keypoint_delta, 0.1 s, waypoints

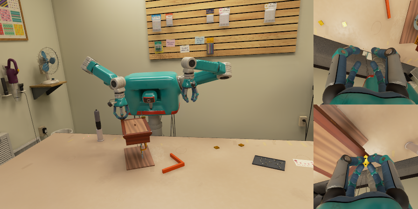R -241 424 1286, 0 100 0, -20 0 98, 13, tips 0 -12 120, 14 0 121, 0 14 121, -14 0 121. L 174 336 1274, 0 100 0, -62 0 -79, 39, tips 0 26 123, 26 0 123, 0 -26 123, -26 0 123. Base. Camera 643, -2 27 96, 100 7 0

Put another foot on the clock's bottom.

R500502500497500513502500488t500509495i482500489m500481489r518500489 L501500500494500496500501503t500500500i500500501m500500500r499500500 B501500500
